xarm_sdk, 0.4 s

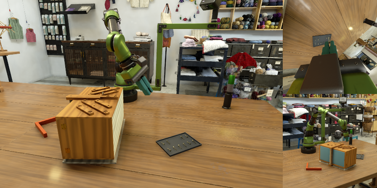R 385 218 190, -23 49 -84, -79 40 45, 6. Camera 1021 324 400, -93 -19 -33, -21 98 1
arm.set_servo_cartesian([385.0, 218.1, 190.1, 151.7, 17.3, -126.1])
arm.set_gripper_position(55)

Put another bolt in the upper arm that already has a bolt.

arm.set_servo_cartesian([370.3, 165.1, 227.6, 147.6, 40.5, -129.3])
arm.set_gripper_position(0)
